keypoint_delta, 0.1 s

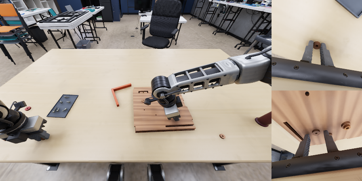R 187 411 230, 49 87 0, 0 0 100, 36. L -398 437 137, 1 100 0, 97 -1 26, 19. Base. Head 0 47. Camera 1211, 0 73 68, 100 0 0

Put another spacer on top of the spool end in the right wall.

R507472504483508497485509497 L505474504499500499511502502 B500500500
